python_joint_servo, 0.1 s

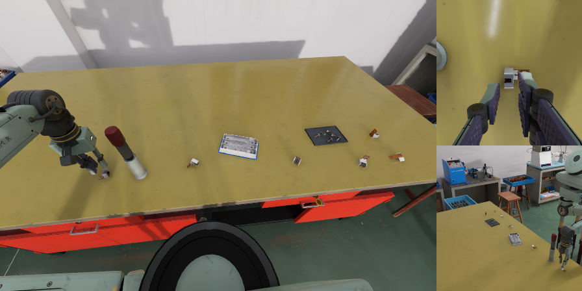R joints -95 107 95 101 -106 -83 -15, 589 356 67, 0 0 -100, -20 98 0, 22. Torso joints 590. Base. Camera 232 -8 554, 63 -7 -77, -11 -99 0
arm.servo_j([-1.663, 1.862, 1.649, 1.759, -1.849, -1.445, -0.266])
arm.gripper.move(0.022)
torso.move(0.590)
base.move(0.000, 0.000, 0.000)

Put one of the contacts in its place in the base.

arm.servo_j([-1.670, 1.846, 1.669, 1.783, -1.817, -1.423, -0.290])
